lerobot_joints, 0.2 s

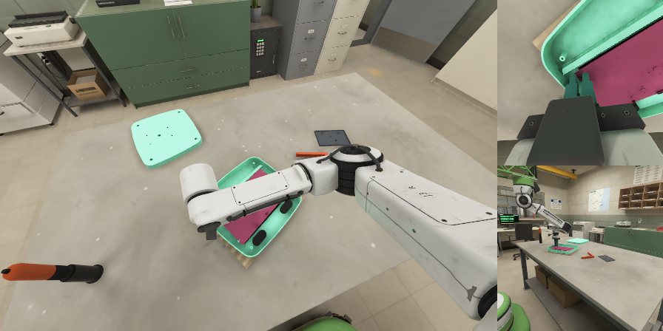R joints 28 58 -106 114 54 -90 86, 711 215 802, 0 0 -100, 8 -100 0, 11. Torso joints 451. Base. Head -20 56. Camera 509 171 1360, 52 -19 -83, -34 -94 0
{"j1.pos": 28.5, "j2.pos": 57.9, "j3.pos": -106.2, "j4.pos": 114.3, "j5.pos": 54.3, "j6.pos": -90.3, "j7.pos": 86.0, "grip.pos": 11, "t1.pos": 451.5, "forward.pos": 0.0, "left.pos": 0.0, "turn_left.pos": 0.0, "pan.pos": -19.9, "tilt.pos": 56.1}

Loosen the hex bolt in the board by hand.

{"j1.pos": 28.5, "j2.pos": 57.9, "j3.pos": -106.1, "j4.pos": 114.4, "j5.pos": 54.4, "j6.pos": -90.4, "j7.pos": 86.0, "grip.pos": 8, "t1.pos": 451.5, "forward.pos": 0.0, "left.pos": -0.1, "turn_left.pos": 0.0, "pan.pos": -19.8, "tilt.pos": 56.1}
